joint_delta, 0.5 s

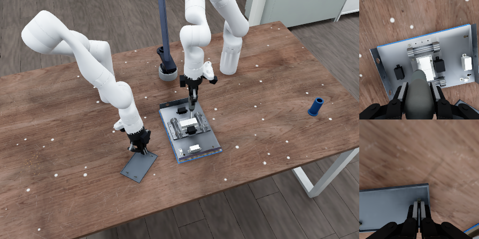R joints -26 46 -46 127 78 26 135, 443 -251 30, 17 13 -98, -59 81 0, 2. L joints 85 34 57 99 -31 64 -95, 355 -1 184, 1 1 -100, 97 -24 1, 34. Camera 1131 -337 1096, -58 21 -78, 32 95 1

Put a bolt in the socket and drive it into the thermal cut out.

R476485463494441523552498 L500502498506496491503466
